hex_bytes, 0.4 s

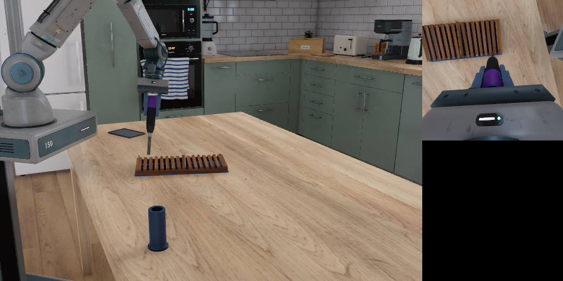R -216 334 1588, -6 95 -32, -99 -10 -10, 31. Base. Camera 513, 0 27 96, 100 0 0

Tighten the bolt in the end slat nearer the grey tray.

7718FF7E79088F581ACDD800800800
